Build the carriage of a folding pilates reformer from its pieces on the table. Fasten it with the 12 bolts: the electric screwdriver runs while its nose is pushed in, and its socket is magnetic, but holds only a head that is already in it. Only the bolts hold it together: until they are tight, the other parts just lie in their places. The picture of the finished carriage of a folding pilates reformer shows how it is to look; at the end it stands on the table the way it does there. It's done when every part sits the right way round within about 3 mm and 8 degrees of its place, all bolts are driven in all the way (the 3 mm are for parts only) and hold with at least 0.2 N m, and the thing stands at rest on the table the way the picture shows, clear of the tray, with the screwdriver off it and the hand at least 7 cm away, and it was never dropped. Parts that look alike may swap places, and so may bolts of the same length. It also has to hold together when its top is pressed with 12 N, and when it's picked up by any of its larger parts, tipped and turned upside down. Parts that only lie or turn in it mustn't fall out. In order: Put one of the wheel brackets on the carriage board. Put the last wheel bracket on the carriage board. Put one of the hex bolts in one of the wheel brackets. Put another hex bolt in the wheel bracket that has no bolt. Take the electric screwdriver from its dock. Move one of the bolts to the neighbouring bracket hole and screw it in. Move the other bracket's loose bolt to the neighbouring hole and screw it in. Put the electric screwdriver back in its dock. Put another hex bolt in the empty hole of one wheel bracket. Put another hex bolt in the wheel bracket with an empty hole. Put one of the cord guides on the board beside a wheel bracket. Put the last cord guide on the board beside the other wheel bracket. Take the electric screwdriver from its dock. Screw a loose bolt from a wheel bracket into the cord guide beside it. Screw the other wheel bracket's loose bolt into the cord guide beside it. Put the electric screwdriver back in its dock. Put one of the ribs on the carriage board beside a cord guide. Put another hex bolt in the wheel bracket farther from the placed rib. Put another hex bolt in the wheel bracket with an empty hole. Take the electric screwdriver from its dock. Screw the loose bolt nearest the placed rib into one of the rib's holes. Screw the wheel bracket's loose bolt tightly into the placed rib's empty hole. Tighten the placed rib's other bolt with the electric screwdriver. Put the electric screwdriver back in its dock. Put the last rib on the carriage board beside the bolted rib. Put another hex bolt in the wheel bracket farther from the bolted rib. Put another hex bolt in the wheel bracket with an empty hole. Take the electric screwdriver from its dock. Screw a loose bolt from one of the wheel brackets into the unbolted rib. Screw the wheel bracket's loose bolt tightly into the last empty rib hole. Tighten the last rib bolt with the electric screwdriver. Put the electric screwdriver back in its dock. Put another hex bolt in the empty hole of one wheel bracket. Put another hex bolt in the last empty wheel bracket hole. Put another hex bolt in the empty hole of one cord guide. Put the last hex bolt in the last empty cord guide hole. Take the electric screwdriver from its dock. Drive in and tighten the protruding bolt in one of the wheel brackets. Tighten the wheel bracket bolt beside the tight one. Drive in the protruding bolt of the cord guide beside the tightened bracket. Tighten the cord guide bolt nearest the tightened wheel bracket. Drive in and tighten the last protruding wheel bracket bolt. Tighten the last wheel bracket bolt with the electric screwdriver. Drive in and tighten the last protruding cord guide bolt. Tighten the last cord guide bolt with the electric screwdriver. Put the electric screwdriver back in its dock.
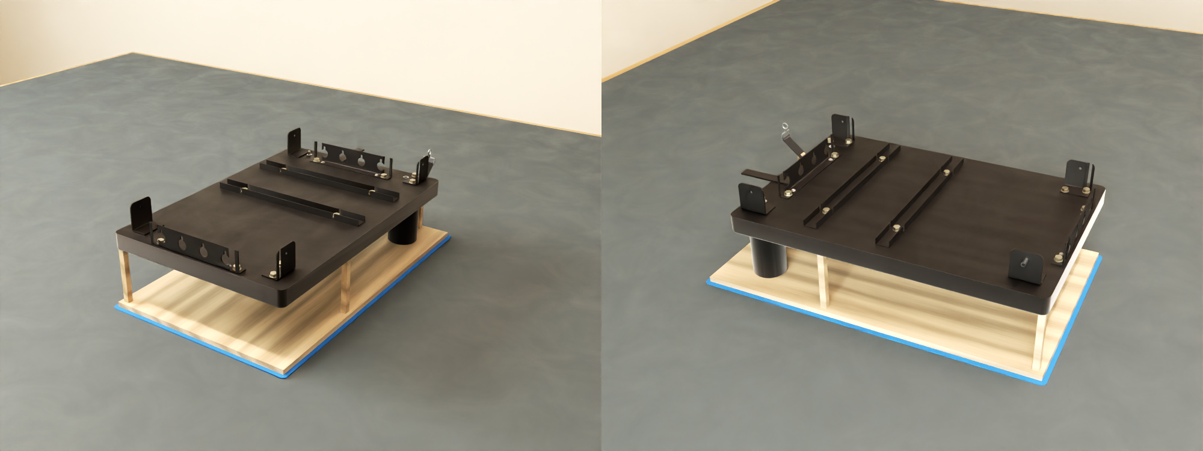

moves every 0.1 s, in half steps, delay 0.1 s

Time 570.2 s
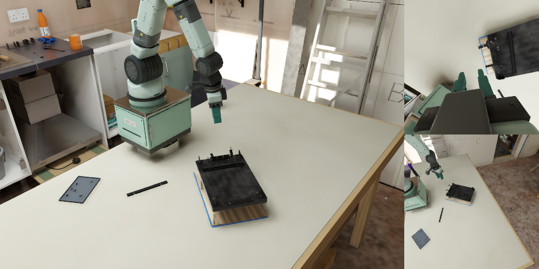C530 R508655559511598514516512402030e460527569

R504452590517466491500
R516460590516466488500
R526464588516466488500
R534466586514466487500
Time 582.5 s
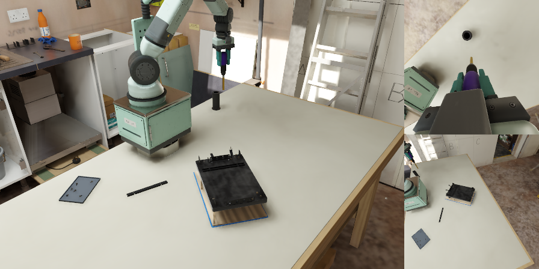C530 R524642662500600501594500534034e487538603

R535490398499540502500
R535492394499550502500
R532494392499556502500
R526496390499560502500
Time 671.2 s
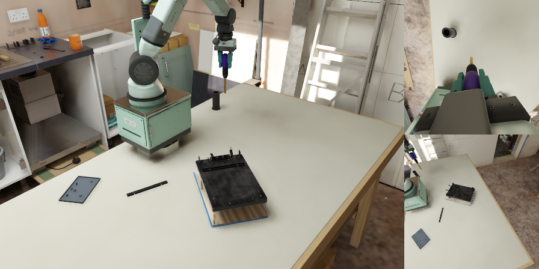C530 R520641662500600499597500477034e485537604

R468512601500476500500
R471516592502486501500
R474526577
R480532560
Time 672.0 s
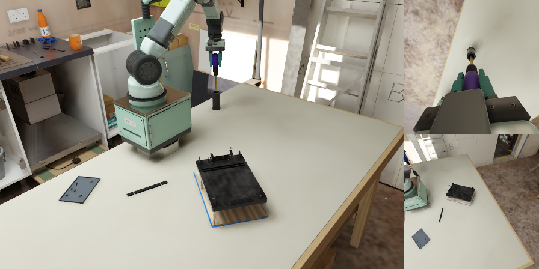C530 R512652686500600500599500488034e492548621

hold
hold
R500498500
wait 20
R500500500
R500506500
R501510498
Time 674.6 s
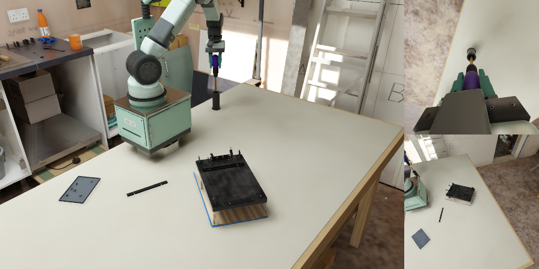C530 R512653686500600500599500488034e492548622

R501512498
R502518501
R500528500
R500540500
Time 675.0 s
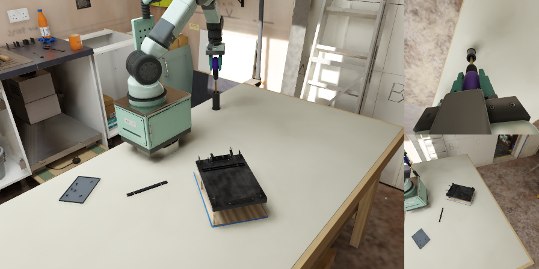C530 R513657686500600500599500488034e493550623

R500550500
R500556500
R500556500
R500548500
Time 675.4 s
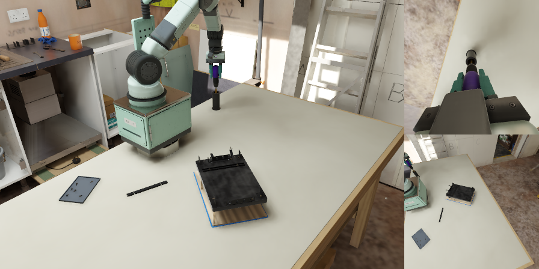C530 R513668686500600500599500488034e497555627

R500540500
R500528500
R500518500
R500508500
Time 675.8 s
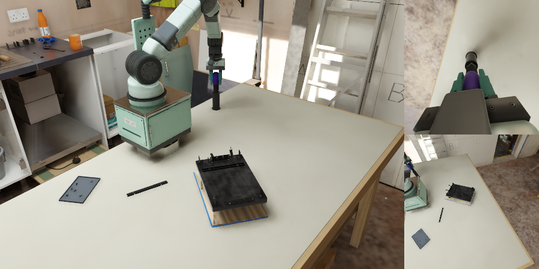C530 R512675686500600500599500488034e498559630

hold
hold
R500500500
R500500500498500499500
hold
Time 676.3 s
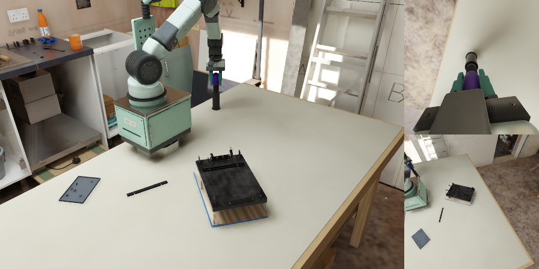C530 R512676686500600500599500488034e498559630

hold
Re493496505
hold
R501500498500500500526
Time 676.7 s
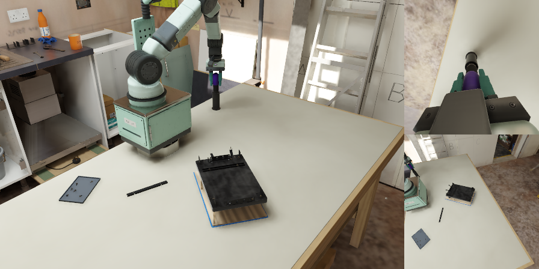C530 R512676686500600500599500488034e497559631

hold
hold
hold
hold
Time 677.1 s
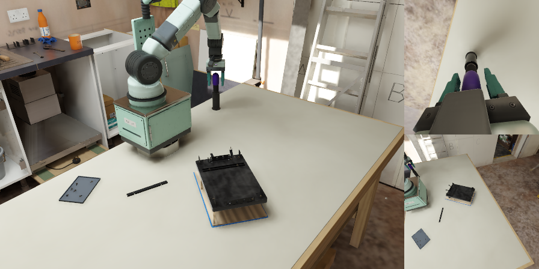C530 R512676686500600500599500488060e498559631

hold
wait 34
R500488500
R500464500
R500436500
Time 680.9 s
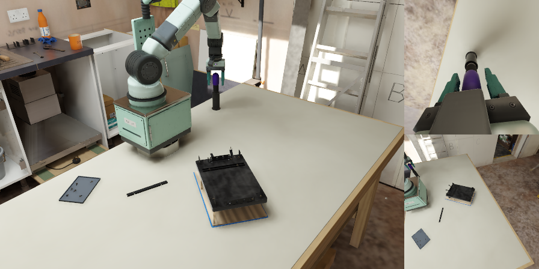C530 R513673686500600500599500488060e497557629

R499414502
R504412493
R510426474
R520450449502500501500
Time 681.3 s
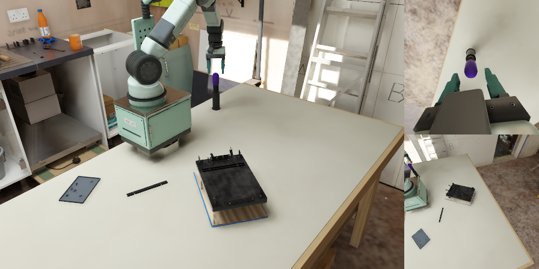C530 R513656684500600500599500488060e492548622

R528468422502500504500
R535484402503500506500
R534492395505500507500
R529498397505500507486
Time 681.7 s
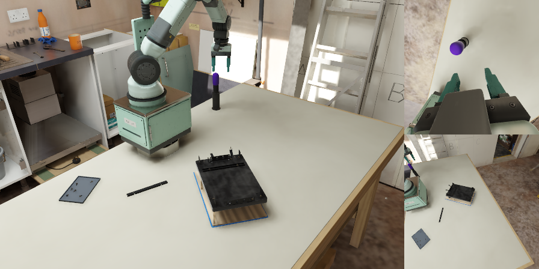C530 R521651663496600503599504488060e492542607

R526502393507500508500
R524504394508500509500
R519506394507500511500
R514508391507502511500
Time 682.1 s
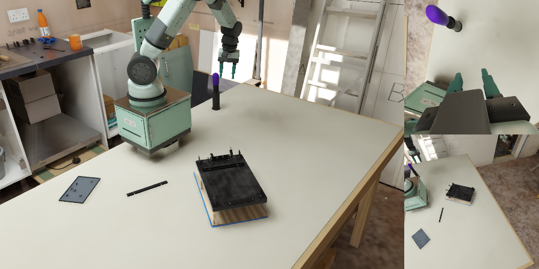C530 R525652643490599508599511489046e492540590

R509508392509504512500
R505510390508506514500
R500510394506510513500
R494512393505512512500
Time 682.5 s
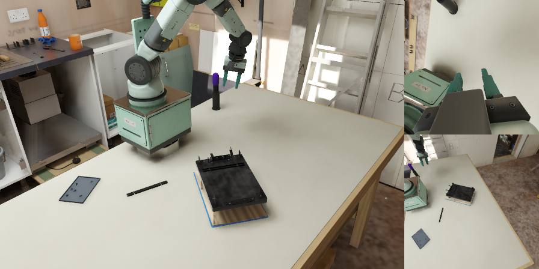C530 R527654621481597515597521485046e491541574

R489514390504514514500
R485514393502514513500
R481516392501514510500
R475516394500516509500
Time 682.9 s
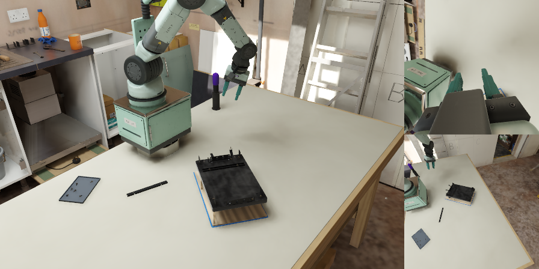C530 R524657598475595519593529476046e488542561

R470516395500518509500
R464518397498518508500
R460520397494518506500
R455520401494518503500
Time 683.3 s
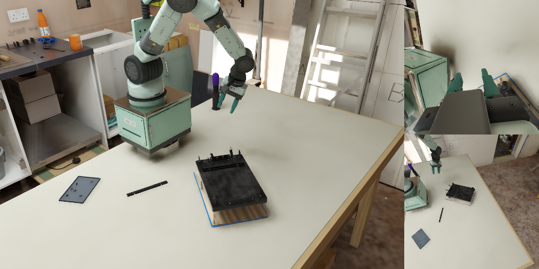C530 R517661576473594521587534464046e483542552

R450520402492518502500
R444520404490520501500
R442520407489520499500
R438522412489520496500
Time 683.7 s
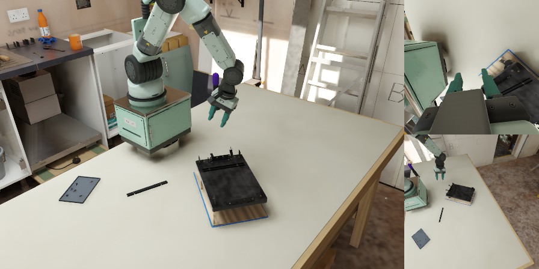C530 R506665555475595519581531450046e475541546

R433524416487520495500
R429524418485520494500
R424524422486520492500
R420526427486520492500
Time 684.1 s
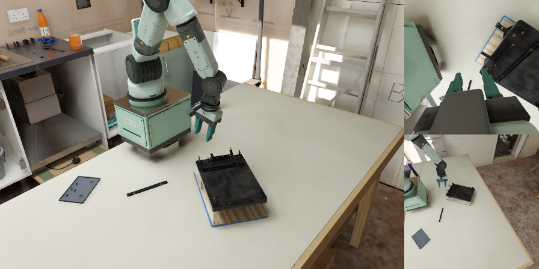C530 R491670538482597514574522436046e467540542

R417526432486520492500
R412528436487520490500
R412528445489518491500
R407530449489518491500
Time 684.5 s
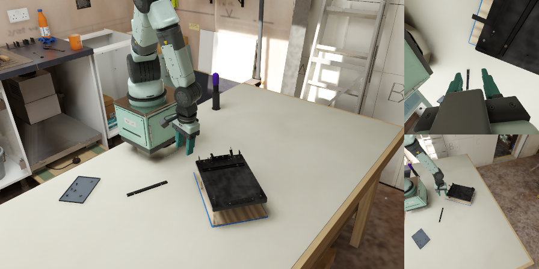C530 R471677523491599507564511424046e458541537

R407530454489516491500
R401534460491516492500
R403536468492514493500
R405540473494514494500
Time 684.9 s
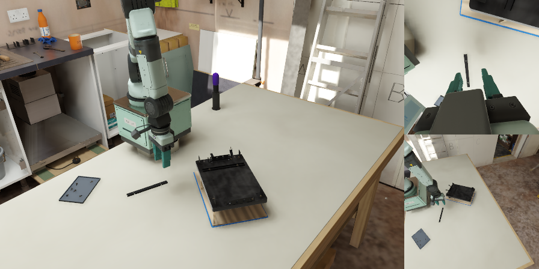C530 R453683516497600502556503418046e447544529

R411544479496512495500
R428546484497510498500
R446548490498508499500
R466544495
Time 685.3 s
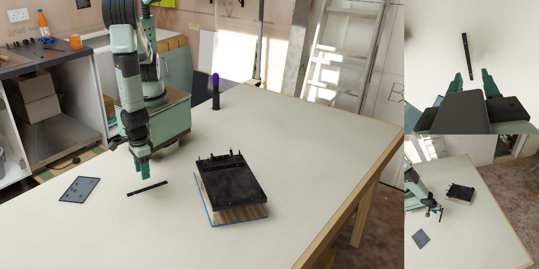C530 R438693512500600500550500413046e438553520

R483538497499502502500
R497524498499502502500
hold
R500502500
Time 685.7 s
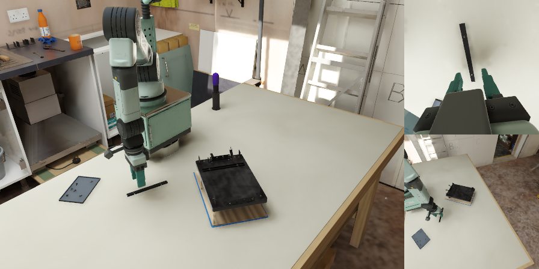C530 R436698512500600500549500413046e440558515

hold
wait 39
R500500500500500500472
R503506502
R510512506
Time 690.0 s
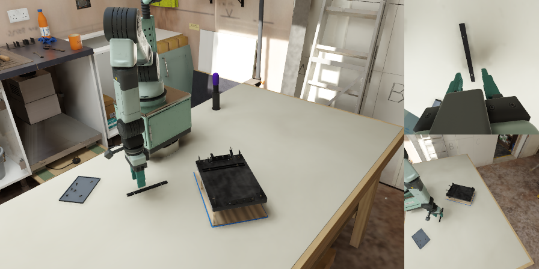C530 R436699512500600500549500413038e441559515

R518520508500502500500
R522526510
R522528510
R522528510
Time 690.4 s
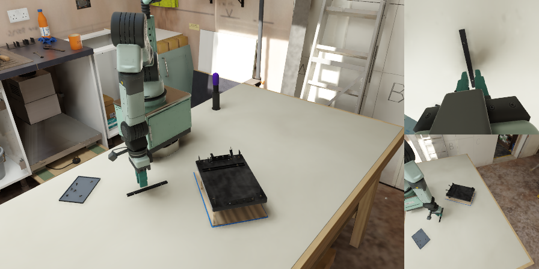C530 R440703514500600500548500412018e449564512

R516524509500502500500
R507520504
R503516499
R502512501
